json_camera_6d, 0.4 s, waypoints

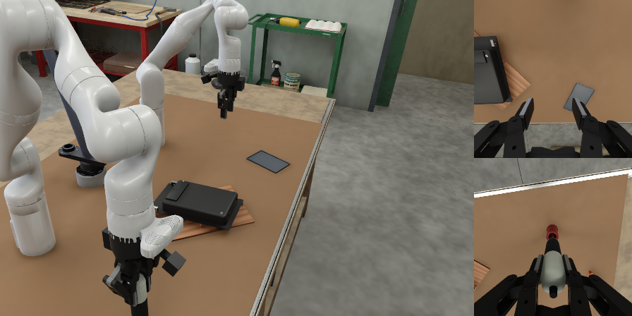R -178 232 727, -6 86 50, -45 42 -78, 30. L -35 -170 1416, -5 86 51, 33 -47 82, 60. Camera 829, 6 -86 -51
{"right": {"position": [-0.178, 0.232, 0.727], "rotation": [0.889, 0.274, -0.366, -0.454, 0.423, -0.784], "gripper": 0.030}, "left": {"position": [-0.035, -0.170, 1.416], "rotation": [-0.943, -0.213, 0.257, 0.329, -0.469, 0.820], "gripper": 0.060}}

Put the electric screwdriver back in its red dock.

{"right": {"position": [-0.180, 0.255, 0.741], "rotation": [0.889, 0.273, -0.367, -0.454, 0.424, -0.784], "gripper": 0.021}, "left": {"position": [-0.035, -0.170, 1.416], "rotation": [-0.943, -0.213, 0.257, 0.329, -0.469, 0.820], "gripper": 0.060}}
